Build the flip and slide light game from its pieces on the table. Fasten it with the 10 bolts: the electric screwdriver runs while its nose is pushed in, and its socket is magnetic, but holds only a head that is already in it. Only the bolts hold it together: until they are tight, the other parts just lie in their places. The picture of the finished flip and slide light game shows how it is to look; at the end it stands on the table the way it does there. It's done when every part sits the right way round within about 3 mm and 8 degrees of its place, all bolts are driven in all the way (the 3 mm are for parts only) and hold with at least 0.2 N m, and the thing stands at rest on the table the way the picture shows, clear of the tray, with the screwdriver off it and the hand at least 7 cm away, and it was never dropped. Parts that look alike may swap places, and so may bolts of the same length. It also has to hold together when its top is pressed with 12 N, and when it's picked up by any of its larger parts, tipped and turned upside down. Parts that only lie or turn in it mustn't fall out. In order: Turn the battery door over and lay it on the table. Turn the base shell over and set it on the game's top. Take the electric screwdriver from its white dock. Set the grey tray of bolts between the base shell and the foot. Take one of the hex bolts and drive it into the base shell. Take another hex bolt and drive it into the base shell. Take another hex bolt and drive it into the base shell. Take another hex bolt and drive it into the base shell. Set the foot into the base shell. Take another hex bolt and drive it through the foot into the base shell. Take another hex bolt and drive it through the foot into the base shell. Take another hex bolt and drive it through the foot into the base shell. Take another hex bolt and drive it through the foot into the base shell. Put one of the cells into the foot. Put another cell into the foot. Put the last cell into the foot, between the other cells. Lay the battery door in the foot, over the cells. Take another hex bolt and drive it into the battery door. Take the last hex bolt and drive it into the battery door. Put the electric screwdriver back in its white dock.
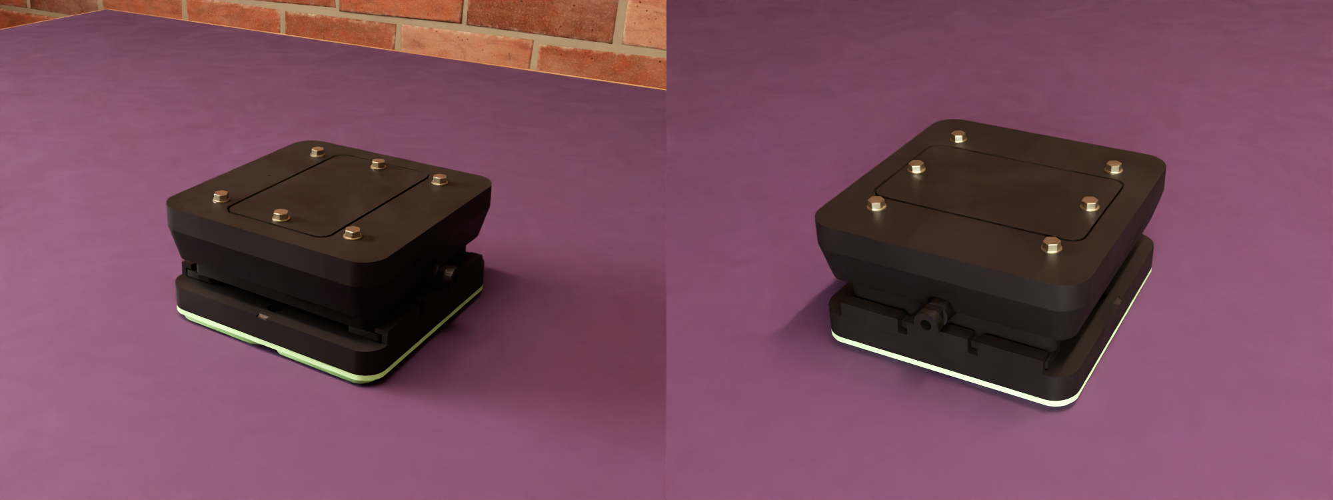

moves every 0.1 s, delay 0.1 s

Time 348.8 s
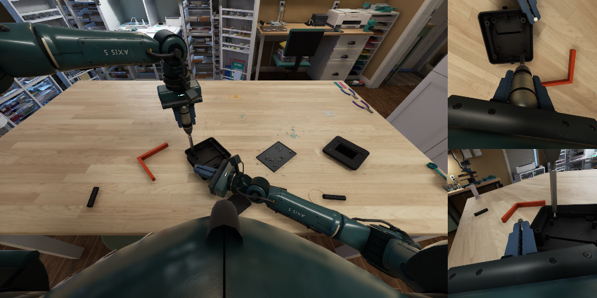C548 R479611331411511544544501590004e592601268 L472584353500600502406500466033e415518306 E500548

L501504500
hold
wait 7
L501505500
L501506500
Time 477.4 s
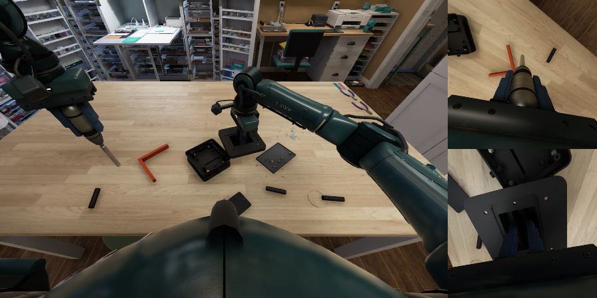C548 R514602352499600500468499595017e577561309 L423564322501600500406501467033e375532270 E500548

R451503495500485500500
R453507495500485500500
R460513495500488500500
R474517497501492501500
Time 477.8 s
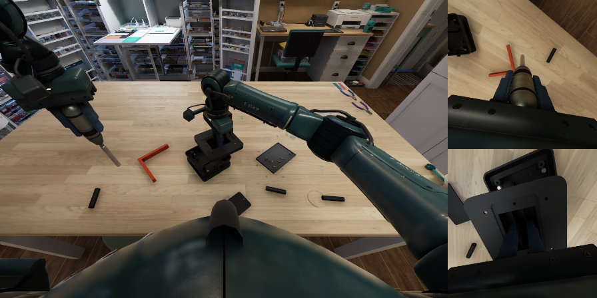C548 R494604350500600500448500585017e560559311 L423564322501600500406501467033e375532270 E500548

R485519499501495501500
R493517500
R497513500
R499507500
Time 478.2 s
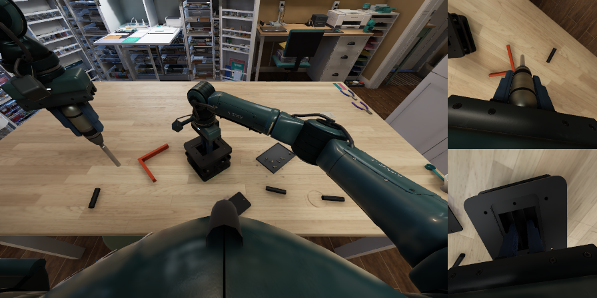C548 R486611349499600501441499581017e553561310 L423564322501600500406501467033e375532270 E500548

hold
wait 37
R500500500
R500501500
R500502500
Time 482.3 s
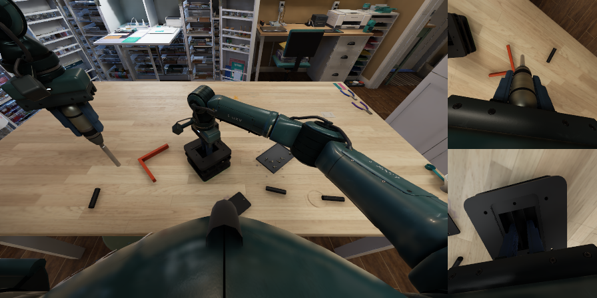C548 R486613349499600501441498581017e553562310 L423564322501600500406501467033e375532270 E500548

R499503499
R499504499
R500505499
R501506499
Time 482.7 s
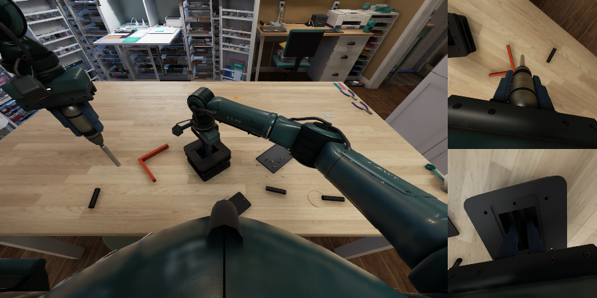C548 R486615349499600501441498581017e552562310 L423564322501600500406501467033e375532270 E500548

R501505499
R500504500
R500504500
R500504499
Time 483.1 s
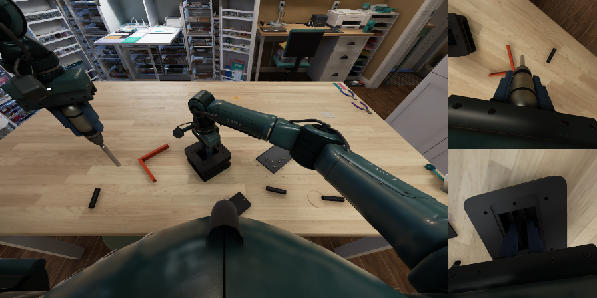C548 R486617349499600501441498581017e553563310 L423564322501600500406501467033e375532270 E500548

R500503499
R500503500
R500503500
R500504500
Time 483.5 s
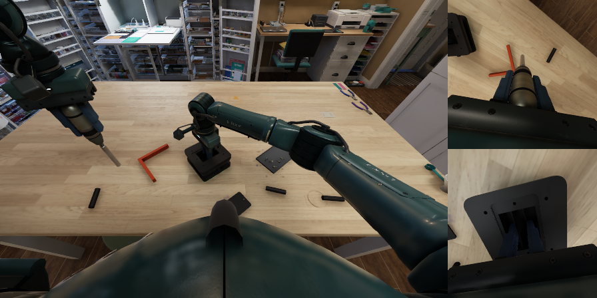C548 R486618349499600501441499581017e552564309 L423564322501600500406501467033e375532270 E500548

R500505500
R500500500500500500500
hold
hold
hold
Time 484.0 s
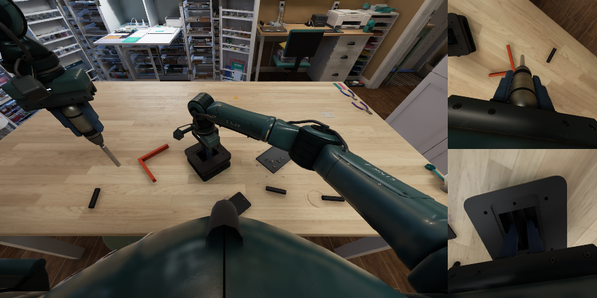C548 R486618349500600501441499581017e552564309 L423564322501600500406501467033e375532270 E500548

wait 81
R500500499500500500515
R500500499500500500509
hold
hold
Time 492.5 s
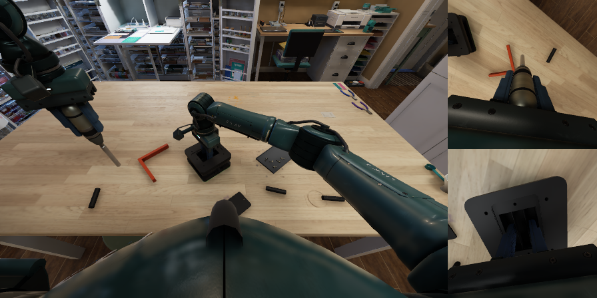C548 R486618349500600501441499581027e552564309 L423564322501600500406501467033e375532270 E500548

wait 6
R500498500
R500494500
R501487500
R501479499
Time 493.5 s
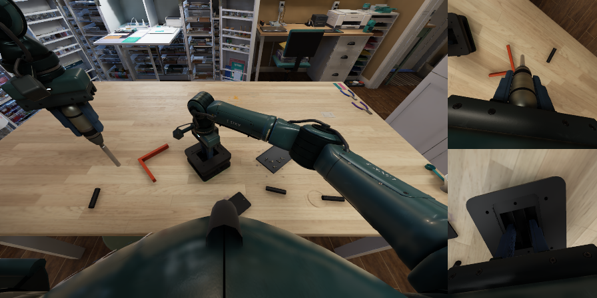C548 R486617349500600501441499581026e552564310 L423564322501600500406501467033e375532270 E500548

R505476500500501500487
R512477501500503500500
R525484503500507500500
R538491505500511500500
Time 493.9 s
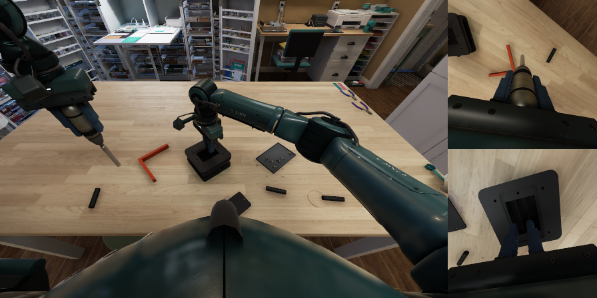C548 R490608349500600501443499582013e555560311 L423564322501600500406501467033e375532270 E500548

R546498505500513500500
R548501503500514500500
R549504502499514500500
R552506504499515500500e540509488
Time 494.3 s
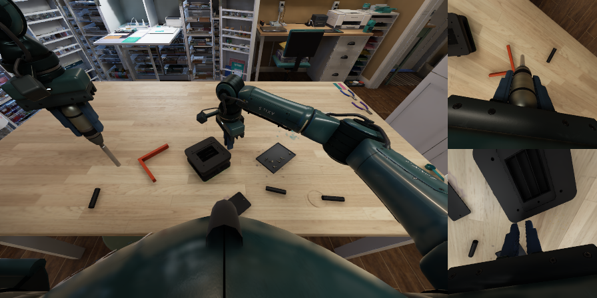C548 R508607351500600502460498592013e571561310 L423564322501600500406501467033e375532270 E500548

R554507505500515500500
R556506505500516500500
R554503504499515500500
R555503504499515500500
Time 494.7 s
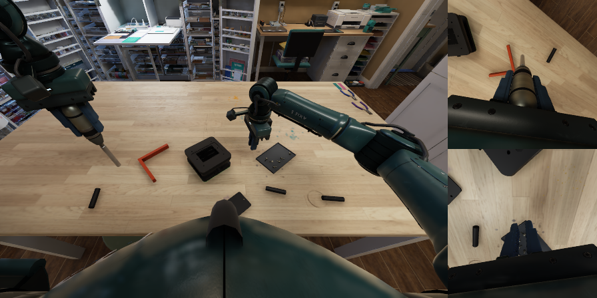C548 R531609353499600501481499598013e588563304 L423564322501600500406501467033e375532270 E500548

R555504504500516500500
R554505503500515500500
R547509502500513500500
R536514501500511499500
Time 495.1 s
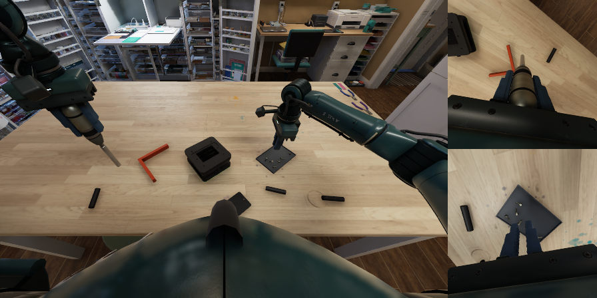C548 R554611354499600501502499600013e602563297 L423564322501600500406501467033e375532270 E500548

R523519501500508499500
R512522500
R505520500500501500500
R502515500
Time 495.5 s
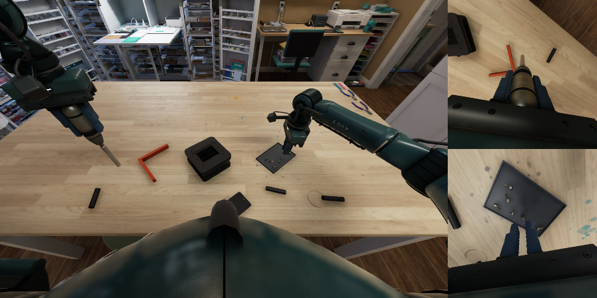C548 R563619354500600501512499599013e607565292 L423564322501600500406501467033e375532270 E500548

R500508501
hold
hold
hold
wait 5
